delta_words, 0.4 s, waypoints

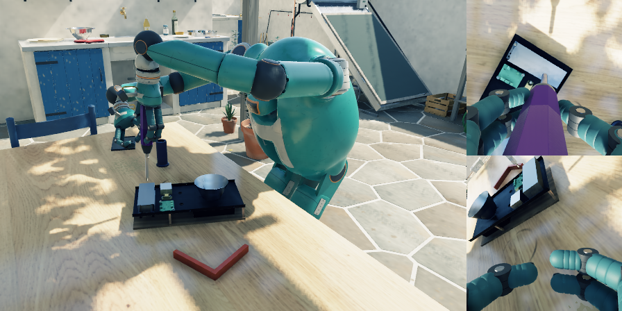R -337 478 1207, 42 55 -72, -84 54 -8, 10, tips 0 -14 130, 12 13 131, -12 13 130. L -228 348 947, -10 99 4, -62 -9 77, 22, tips 0 19 145, 12 -21 146, -12 -19 146. Base. Camera 590, 1 39 92, 100 -1 0

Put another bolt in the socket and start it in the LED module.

R left 34 down 13 away 94 tipaway 16 ccw 8 tipleft 17 open 1t500500500i500500500m500501500 L right 15 down 26 near 70 tipnear 5 tipright 5 close 15t500485494i500515495m500511496
